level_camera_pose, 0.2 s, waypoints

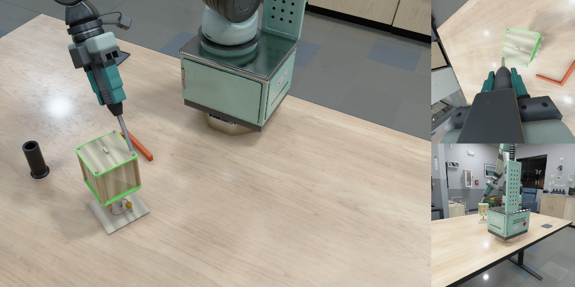R -205 581 729, 29 86 -42, -76 48 44, 34. Camera 893, 1 70 72, 100 -1 0
R449645432529586458424548544034

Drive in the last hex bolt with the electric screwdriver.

R449645432529586458424548544000
